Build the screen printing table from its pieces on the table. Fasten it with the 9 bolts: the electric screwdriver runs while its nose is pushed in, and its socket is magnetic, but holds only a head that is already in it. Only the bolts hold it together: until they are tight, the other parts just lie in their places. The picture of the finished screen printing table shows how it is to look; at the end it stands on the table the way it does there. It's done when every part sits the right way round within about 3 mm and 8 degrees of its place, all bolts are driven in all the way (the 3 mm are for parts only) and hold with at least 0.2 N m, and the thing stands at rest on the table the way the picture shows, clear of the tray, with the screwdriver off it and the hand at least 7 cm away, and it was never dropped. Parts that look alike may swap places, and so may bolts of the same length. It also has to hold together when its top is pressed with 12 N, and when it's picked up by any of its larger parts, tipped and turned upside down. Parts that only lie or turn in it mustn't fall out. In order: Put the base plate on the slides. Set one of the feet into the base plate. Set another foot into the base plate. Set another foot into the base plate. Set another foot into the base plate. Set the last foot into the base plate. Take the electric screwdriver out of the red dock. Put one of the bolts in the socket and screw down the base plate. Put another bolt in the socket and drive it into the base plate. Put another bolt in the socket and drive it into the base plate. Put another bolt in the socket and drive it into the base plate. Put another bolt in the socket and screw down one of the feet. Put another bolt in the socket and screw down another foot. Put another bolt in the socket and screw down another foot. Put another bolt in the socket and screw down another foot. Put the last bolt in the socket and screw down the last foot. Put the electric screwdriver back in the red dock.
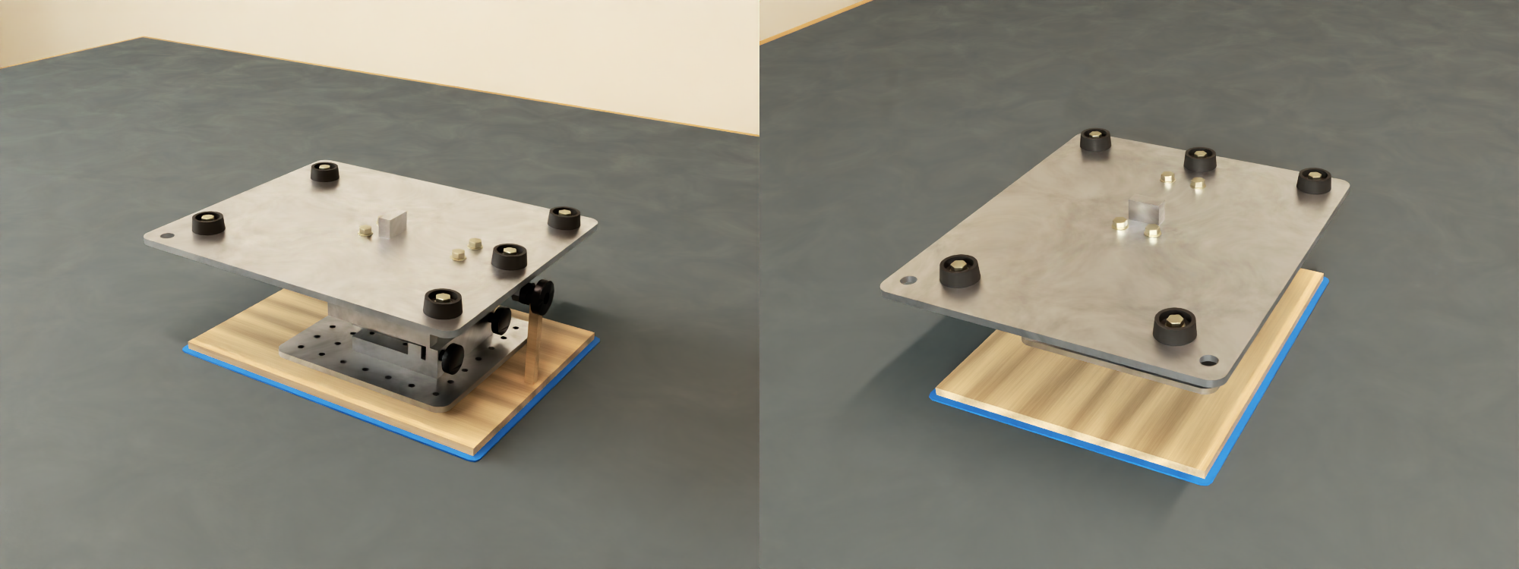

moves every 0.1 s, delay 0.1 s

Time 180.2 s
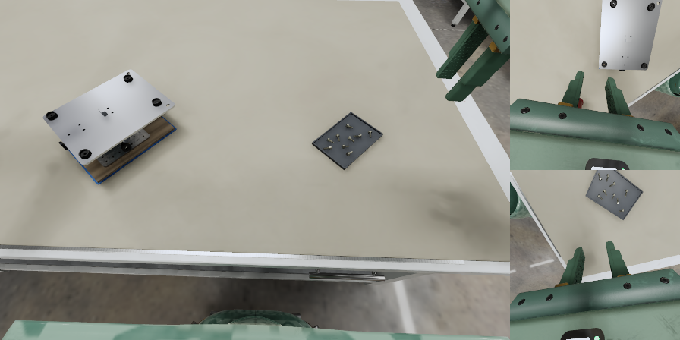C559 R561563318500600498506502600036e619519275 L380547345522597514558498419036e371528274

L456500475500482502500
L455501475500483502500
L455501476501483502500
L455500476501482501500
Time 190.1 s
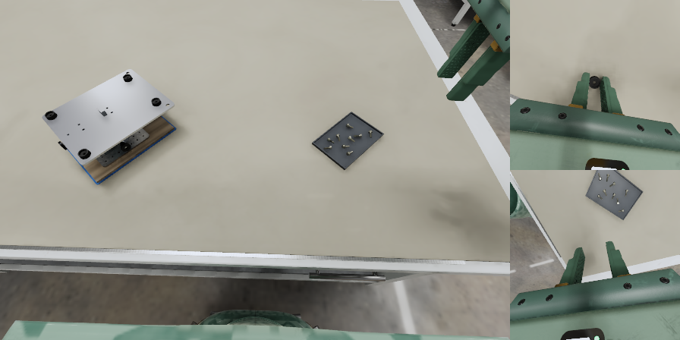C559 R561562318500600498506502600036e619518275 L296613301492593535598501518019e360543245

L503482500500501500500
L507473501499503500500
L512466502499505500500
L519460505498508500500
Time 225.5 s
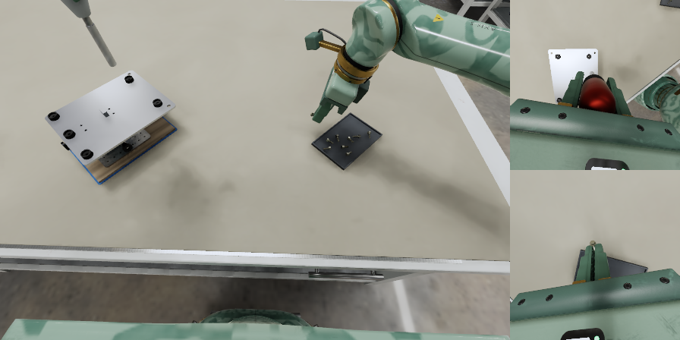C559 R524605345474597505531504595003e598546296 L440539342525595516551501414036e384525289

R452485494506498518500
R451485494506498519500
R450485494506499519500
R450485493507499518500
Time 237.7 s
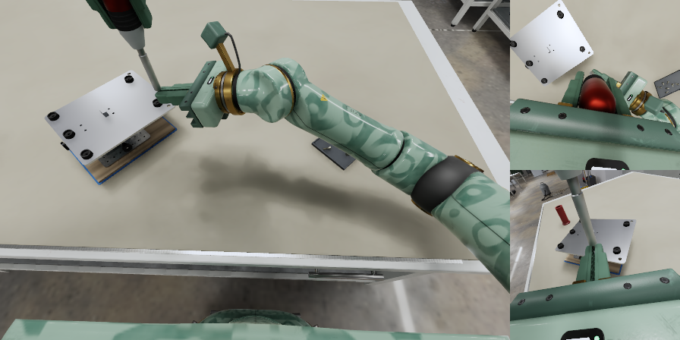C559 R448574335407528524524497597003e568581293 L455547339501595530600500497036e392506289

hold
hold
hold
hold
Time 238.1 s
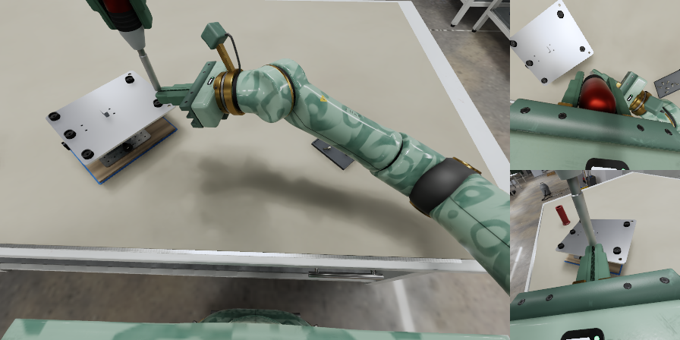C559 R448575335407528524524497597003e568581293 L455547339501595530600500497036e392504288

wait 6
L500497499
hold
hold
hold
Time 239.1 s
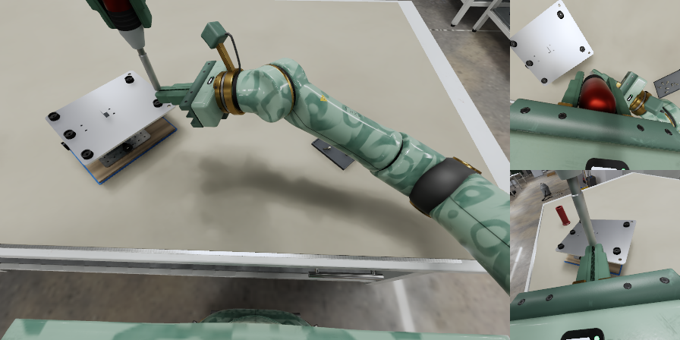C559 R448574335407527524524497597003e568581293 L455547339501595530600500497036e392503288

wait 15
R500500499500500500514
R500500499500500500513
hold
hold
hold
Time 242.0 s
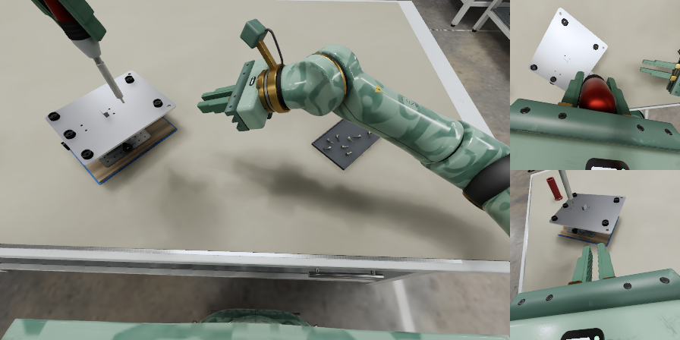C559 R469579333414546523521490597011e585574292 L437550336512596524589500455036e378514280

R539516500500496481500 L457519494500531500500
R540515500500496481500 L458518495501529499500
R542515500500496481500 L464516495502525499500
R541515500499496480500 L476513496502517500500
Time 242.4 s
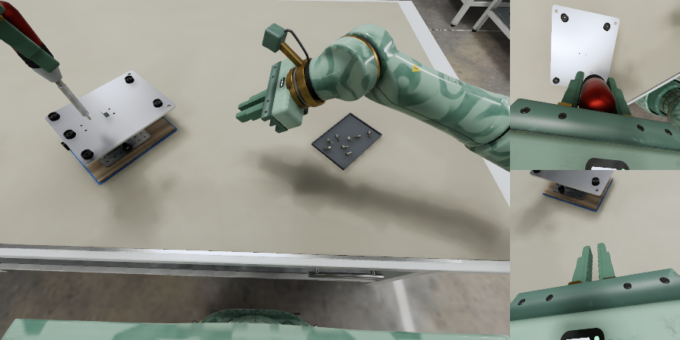C559 R486588333429568519512484598011e594564293 L418559333523596517561500421036e368526267

R541514500499495480500 L488509498501509500500
R540514500498495481500 L495504500
R540515499498495481500
R540515499498495481500
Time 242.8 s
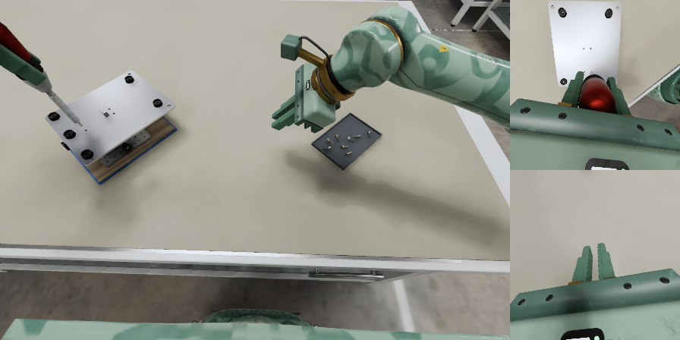C559 R504596333450585514501484599011e601554293 L413563332525596516551501414036e365530263

R540515499498495481500
R541515501498494481500
R542514501497494481500
R542513500496494482500
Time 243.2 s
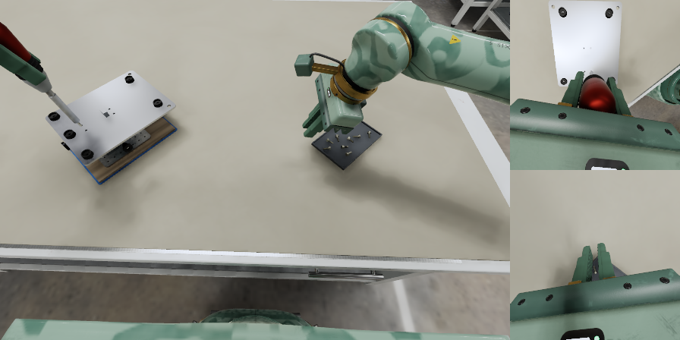C559 R522604333474596509489488599011e604547292 L413563332525596516551501414036e365530263

R541512499496494482500
R539511499496494482500
R536510499497495484500
R529507499497496487500
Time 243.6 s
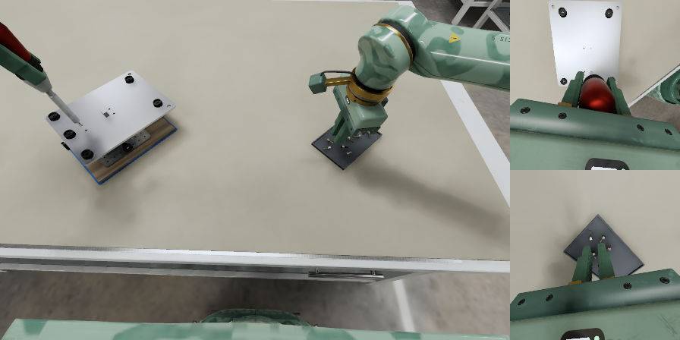C559 R541610332498600502478497598011e604541292 L413563332525596516551501414036e365530263

R520504500498497491500
R509502500499499495500
R503500500 L500499499
hold
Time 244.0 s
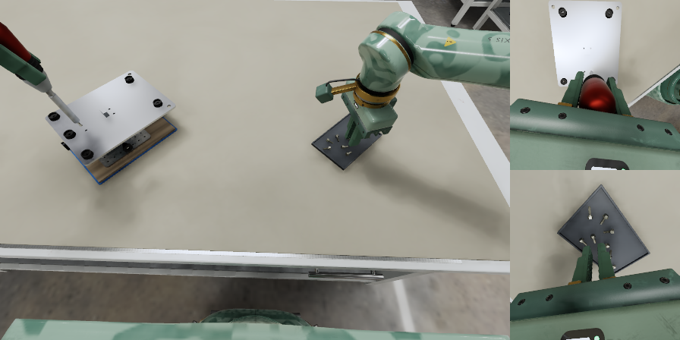C559 R548612332509600500475502597011e604538293 L413563332525596516551501414036e365530263

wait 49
R500500499500500500497 L500499499
R500504499500500500505 L500502499
R500508499 L500506500
R501510499 L500507500
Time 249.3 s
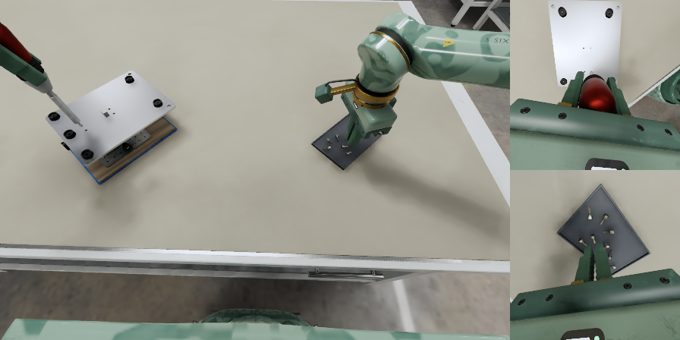C559 R549613332510600500475502597005e604538293 L413564332525596516551501414036e365530263

R501509499 L500506500
R501506499 L500504499
R500503500 L500502499
R499501500 L500500499
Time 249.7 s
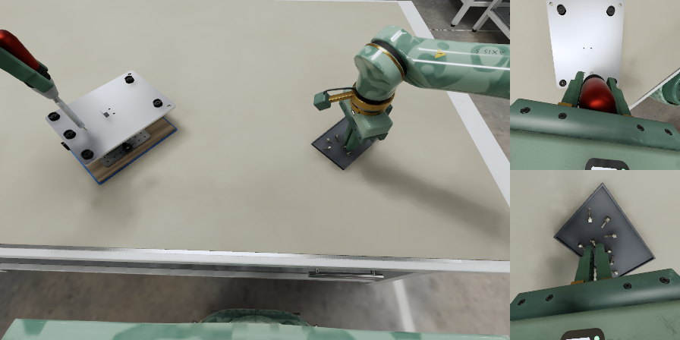C559 R549617332510600500475503597006e604540293 L413567332525596516551501414036e365531263

R498500499 L500499499
R496499498
R494499498
R493499498
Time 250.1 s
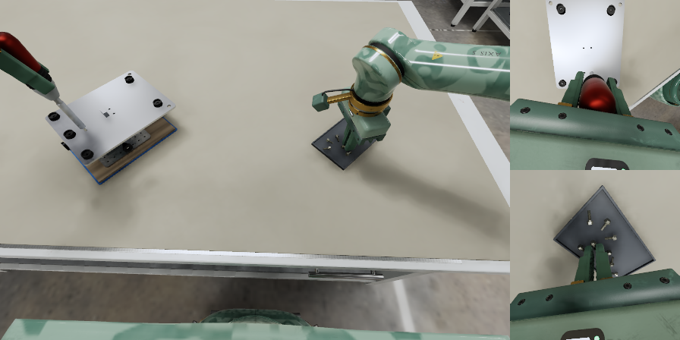C559 R548617332510600500475503597006e603541293 L413567332525596516551501414036e365531262

R494500498
R496500498
R498501499
R499502499
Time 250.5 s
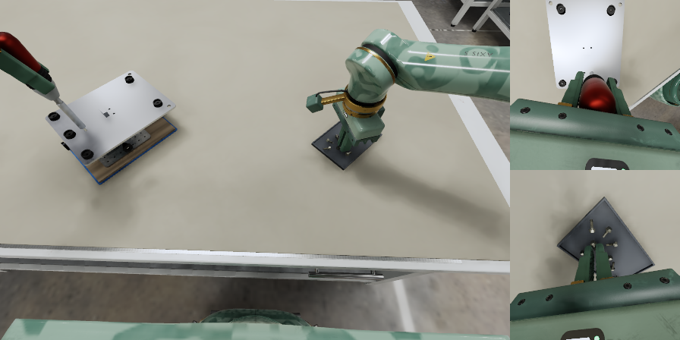C559 R545617331510600500475503597006e602541294 L413567332525596516551501414036e365531262

R499502499
hold
R500500499500500500494
hold
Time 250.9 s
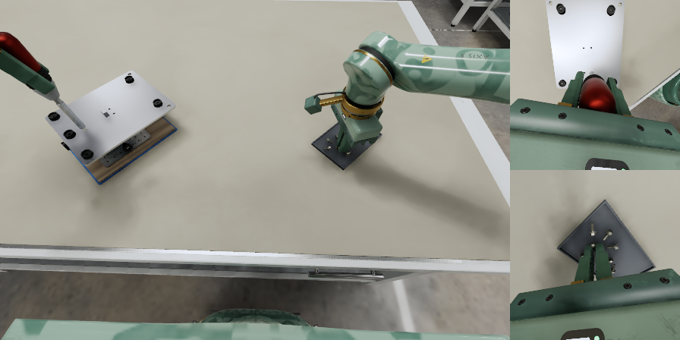C559 R545618331510600500475503597006e601541295 L413567332525596516551501414036e365531262

hold
hold
hold
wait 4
Re499491502 Le502517505
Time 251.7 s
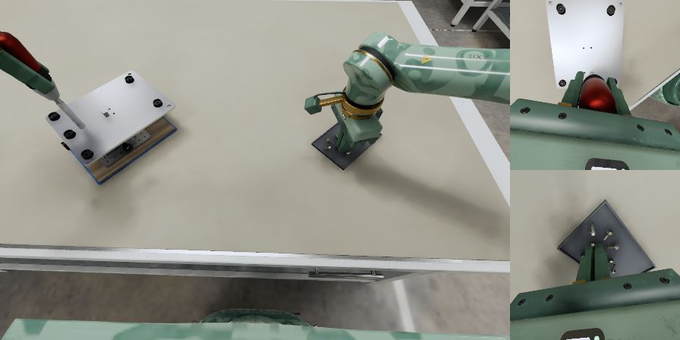C559 R545618331510600500475503597003e601542295 L413567332525596516551501414036e365531262

hold
hold
hold
hold
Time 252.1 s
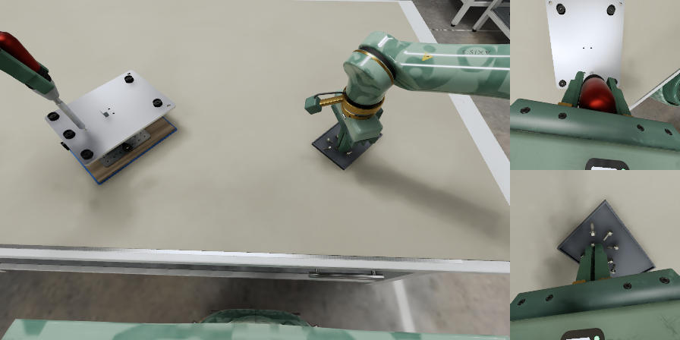C559 R545618331510600500475503597003e601539295 L413567332525596516551501414036e365535263

hold
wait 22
R500499500
R499495500 L500500499
R499489499 L500503499
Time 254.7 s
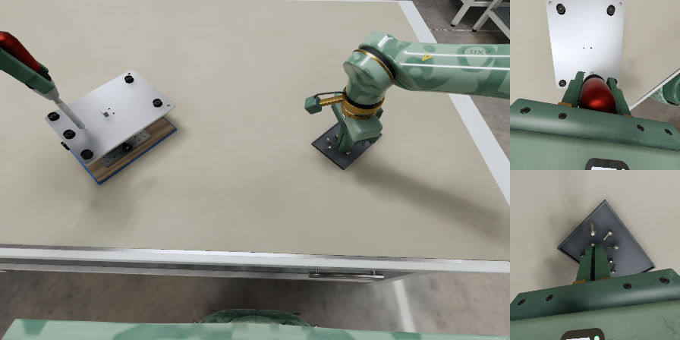C559 R545618331510600500475503597003e601539295 L413567332525596516551501414036e365535264

R493485499501501503500 L500505499
R484484500502502506500 L500505499
R474485501503503510500 L500506499
R466487501503504514500
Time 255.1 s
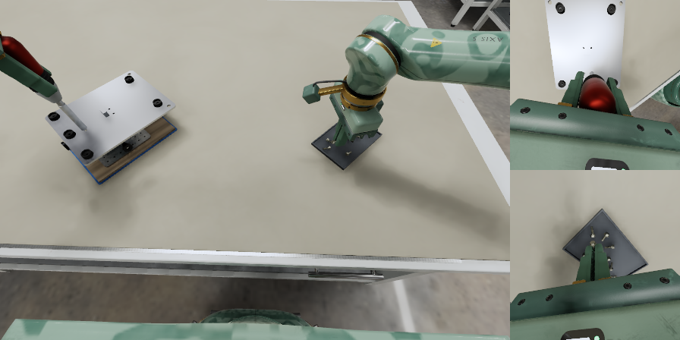C559 R539612332503600502477499597003e601537295 L413569332525595516551501414036e365536263

R462489501503505516500 L500505499
R461488502503506517500
R460488501503506517500
R460488501503505517500
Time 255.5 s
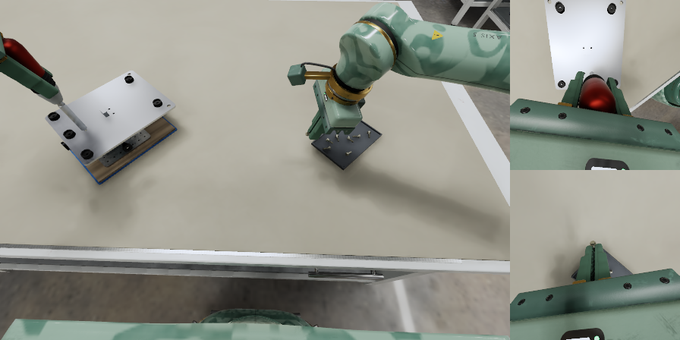C559 R522606332481598507486491599003e600541295 L413569332525595517551502414036e365536263

R460487502503505518500
R460486502503505518500
R460486501502505518500
R461487501502505518500 L500504500
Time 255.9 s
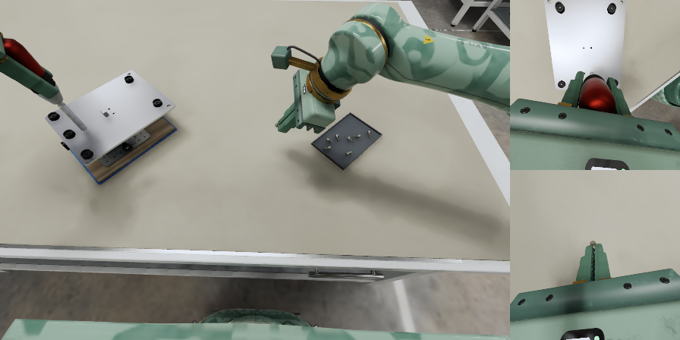C559 R503599333457589512497485599003e598548296 L413569332525595516551501414036e365536263

R461487501502505518500
R461486501501505517500 L500505499
R460485502501504518500
R461485502501504518500
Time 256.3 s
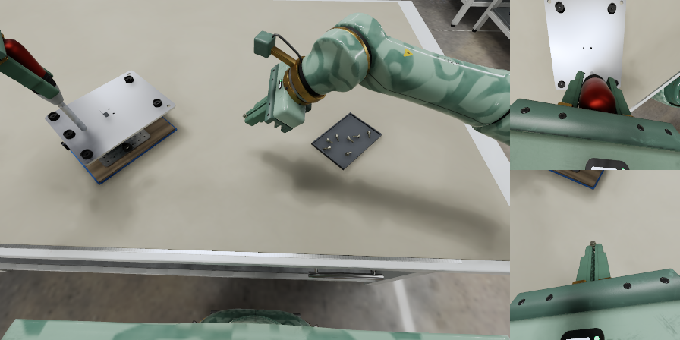C559 R486592334437576517508484598003e593556297 L413570332525595517551502414036e365536263

R462486501500504518500
R462486501500503518500
R461485501500503518500
R462485501500503518500
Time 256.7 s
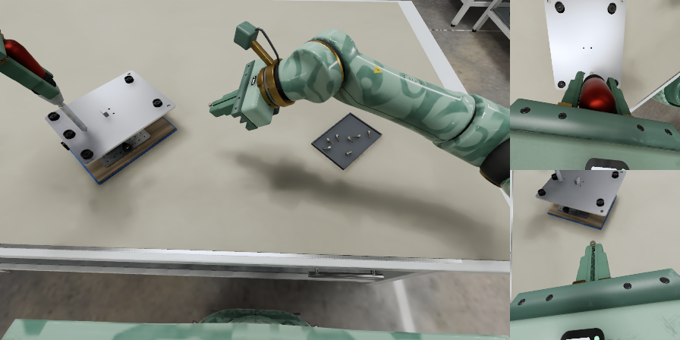C559 R468584335420557520516488598003e585565297 L413570332525595516551502414036e365536263

R463485501500503518500
R465486501500503517500 L500505500
R470488500500502514500
R478491501500502511500
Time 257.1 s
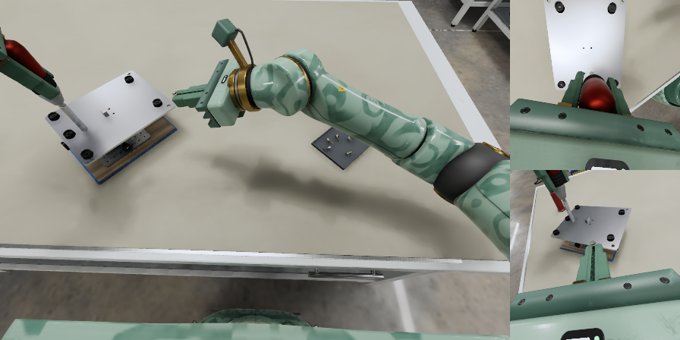C559 R453577335409535523522494597003e575575295 L413570332525595516551501414036e365536263

R487494501500501507500
L500504499
hold
hold
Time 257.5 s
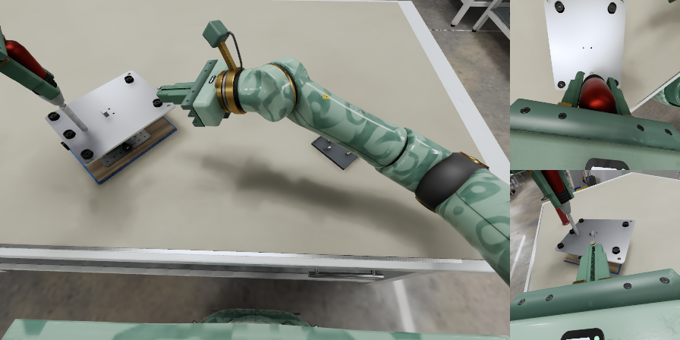C559 R448574335407528524524496597003e569579294 L413570332525595516551501414036e365536263

hold
hold
hold
L500504499
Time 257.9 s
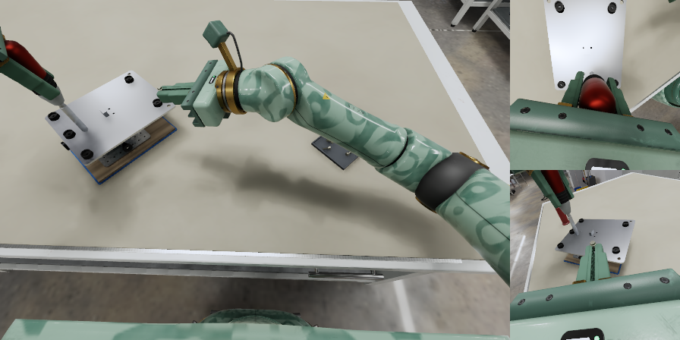C559 R449574335407528524524496597003e569579294 L413570332525595516551501414036e365536263

hold
hold
hold
hold
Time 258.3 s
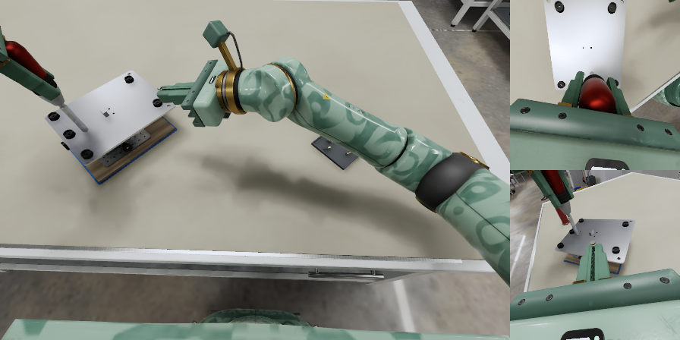C559 R449574335407528524524496597003e569579294 L413570332525595516551501414036e364536263

L500504499499501500500
hold
L500503499
L500501499
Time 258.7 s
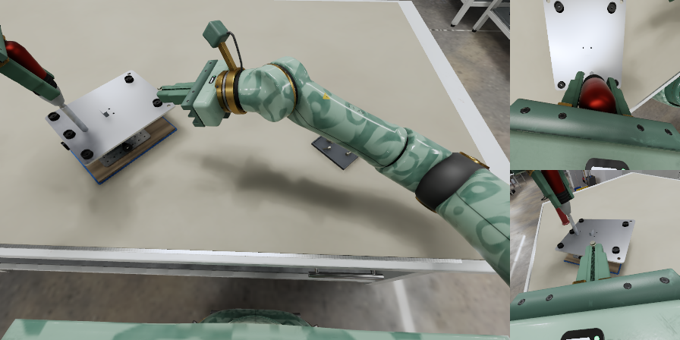C559 R449574335407528524524496597003e569579294 L413570332525595516551501414036e364536263

L500498499
L500496499
L500496499
hold
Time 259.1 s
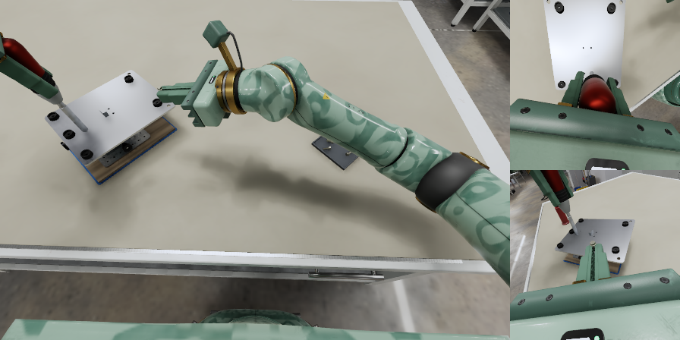C559 R449574335407528524524496597003e569579293 L413569332525595516551501414036e365536263

hold
hold
R500500499
Re493511493 Le503515505
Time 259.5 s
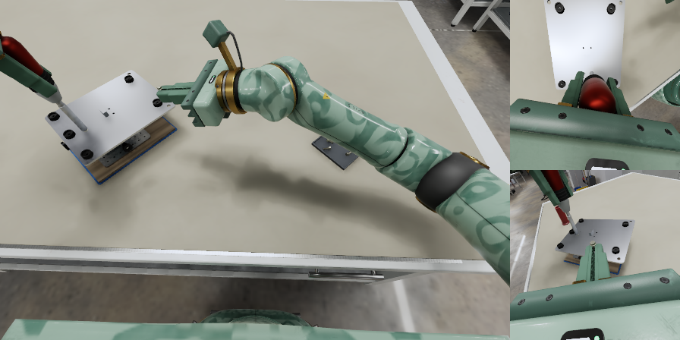C559 R449574335407528524524496597003e569579294 L413569332525595516551501414036e365536263

hold
hold
hold
hold
hold
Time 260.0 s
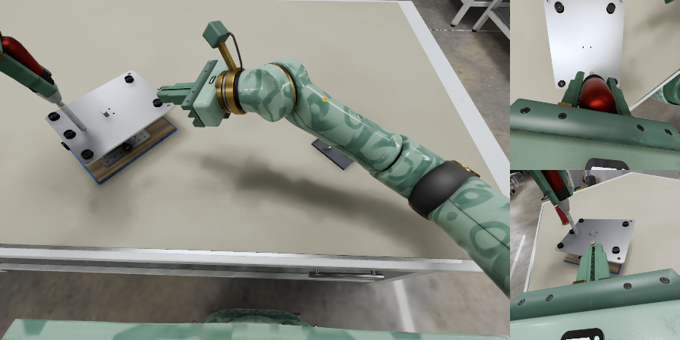C559 R448574335407528524524496597003e568582292 L413569332525596515551501414036e365540264

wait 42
L500495500
L501490500
L508481501
L518473501
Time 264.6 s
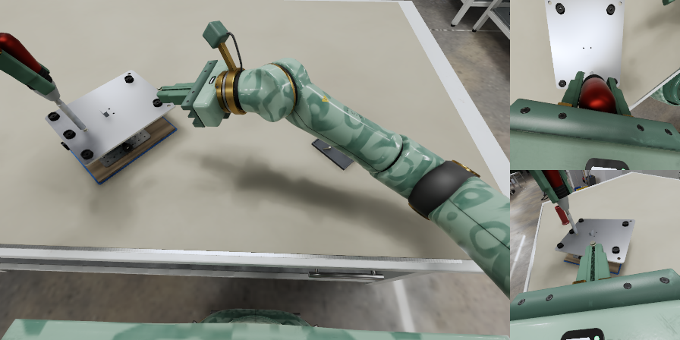C559 R449574335407528524524496597003e568582292 L413567332525596515551500414036e366539265

L531470503
L541471505
L545472504
L546473503
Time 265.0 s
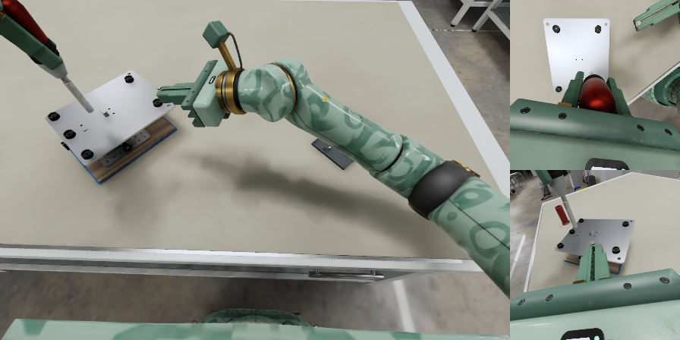C559 R448574335407528524524496597003e568582292 L425556334525596515551501414036e371534275

L545473502
L545473502
L543474503
L539477503
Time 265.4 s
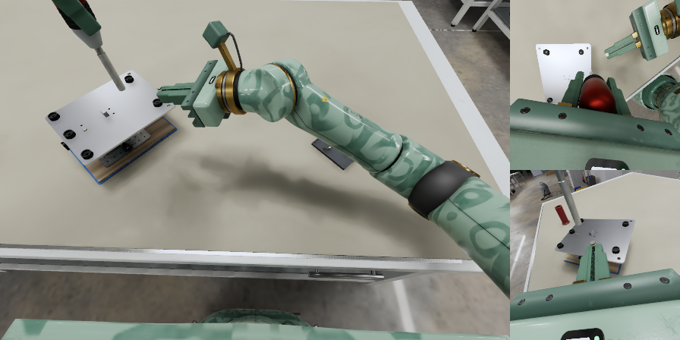C559 R448574335407528524524496597003e568582292 L445544335525596515551500414036e382526287

L527487502
L515497500
L506500499
hold
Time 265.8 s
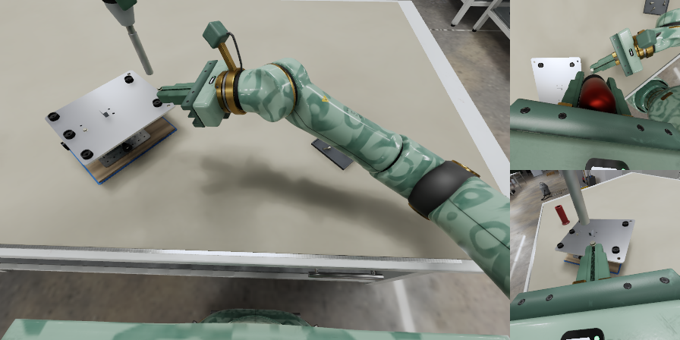C559 R448574335407528524524496597003e568582292 L457539337525596515551501414036e390520294

hold
hold
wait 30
L500499500
L500505500
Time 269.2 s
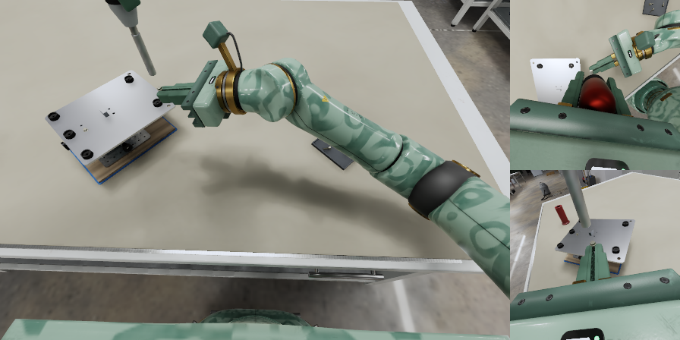C559 R448574335407528524524496597003e568582292 L458539337525596515551500414036e391520294

L500514499
L500515499
L500510499
L500505499
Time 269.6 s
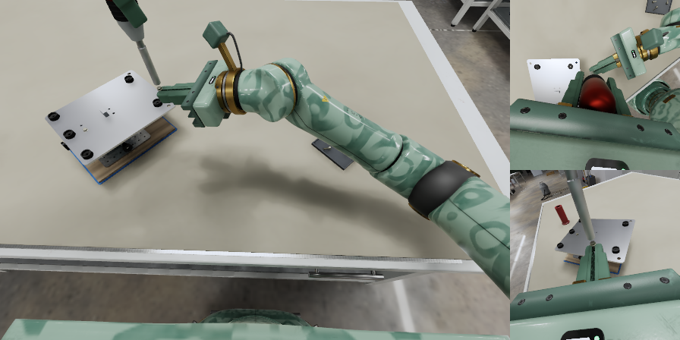C559 R449574335407528524524496597003e568582292 L458545337525595515551500414036e390523294

L499502499
L499501499
R500499499 L501500498
hold
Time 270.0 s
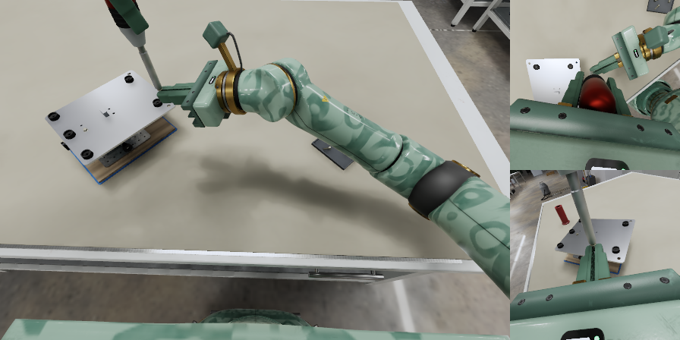C559 R449574335407528524524496597003e568582292 L458546337525595515551501414036e389525294

L502499500
L501499500
L500500499
L499499499500494500500
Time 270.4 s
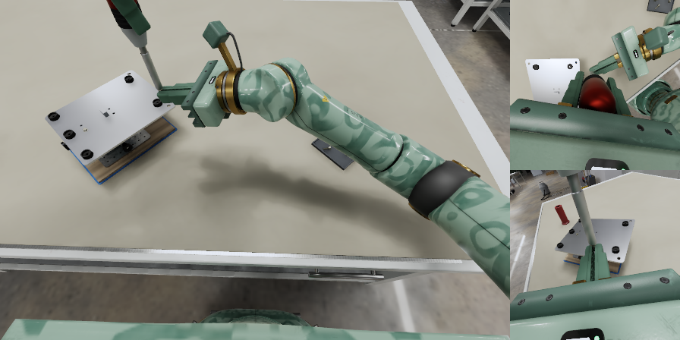C559 R449574335407528524524496597003e568582292 L458546337525596515551501414036e390525294

L499499500500486500500
L499499500500482500500
L499498500501482500500
L499498500501482500500
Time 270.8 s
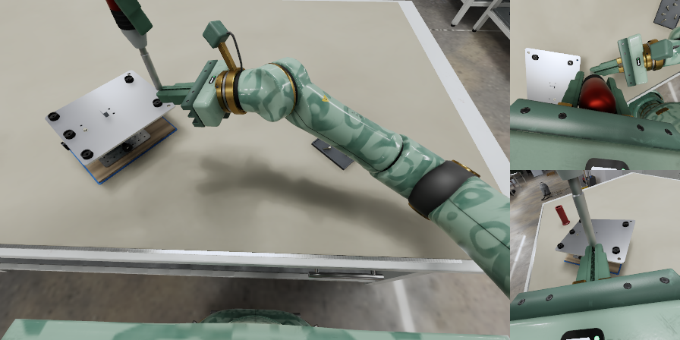C559 R448574335407528524524496597003e568582292 L458547338522596520567500426036e389523293

L499498500500481500500
L499498500500481500500
L499498500501482500500
L498498499501482500500
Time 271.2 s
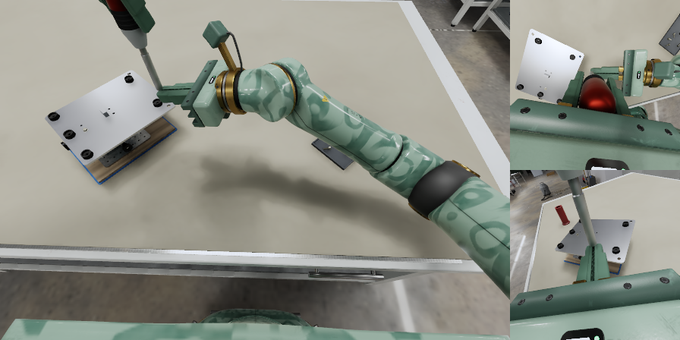C559 R448574335407528524524496597002e568582292 L457547338515596525585500448036e389519292

L498498500500481500500
L499498500500481500500
L499498499501482501500
L499498499501482501500
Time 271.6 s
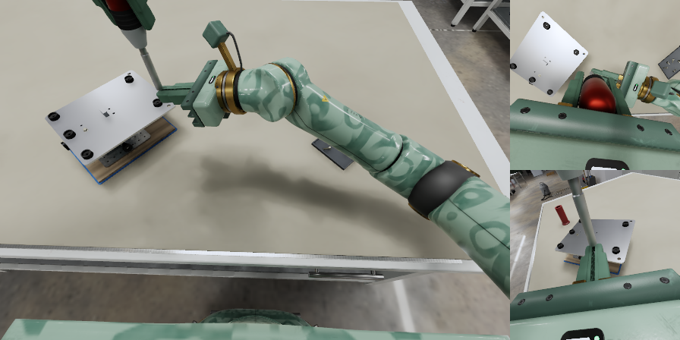C559 R448574335407528524524496597003e568582292 L456547339508596528596500474036e390515292

L498497499500482500500
L498497499500481500500
L499498499501482500500
L500498499500490501500
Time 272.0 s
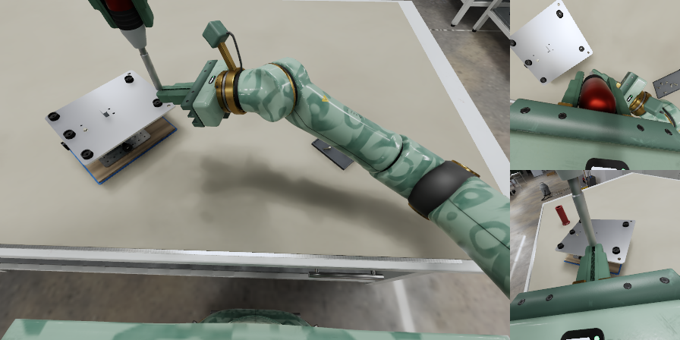C559 R448574335407528524524496597003e568582292 L455547339500596530600500502036e392510291

L500499499500500501500
L500499499500506500500
L500499499500508500500
L500498499500506500500
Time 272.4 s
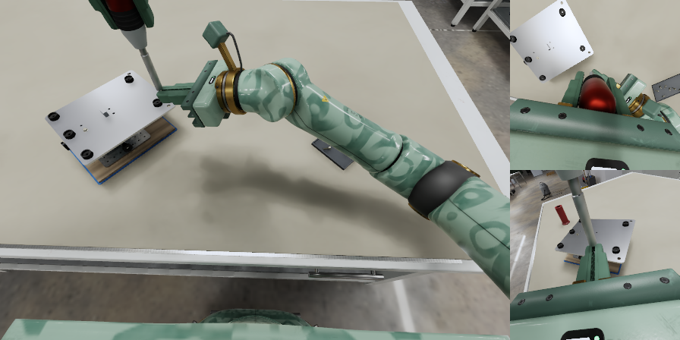C559 R448574335407528524524496597003e568582292 L455547339500596530600500501036e393509291

hold
hold
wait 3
Le502473487
Re501500500
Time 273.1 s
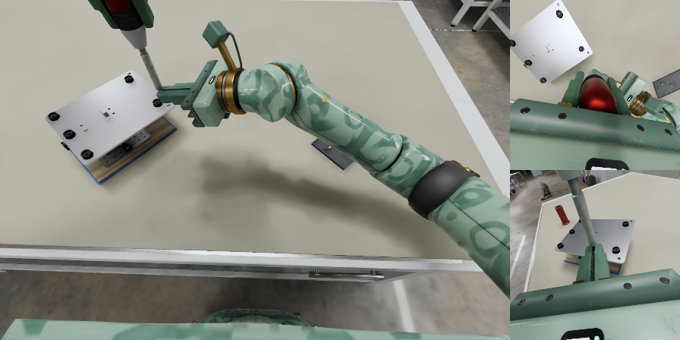C559 R448574335407528524524496597003e568582292 L455547339501596530600500498036e392510291

hold
R500498499500500500500 L500497499
hold
hold
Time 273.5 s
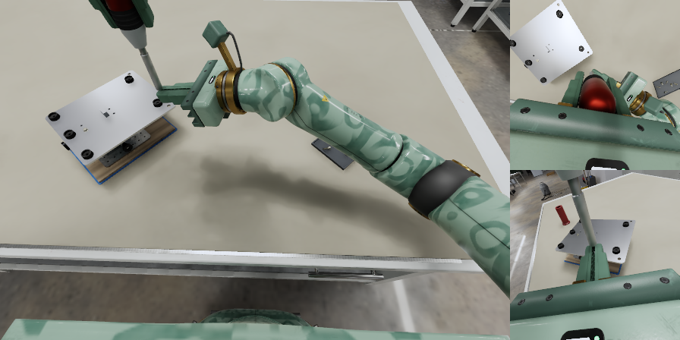C559 R448574335407528524524496597003e568582292 L455547339501596530600500498036e392503288

hold
hold
hold
hold
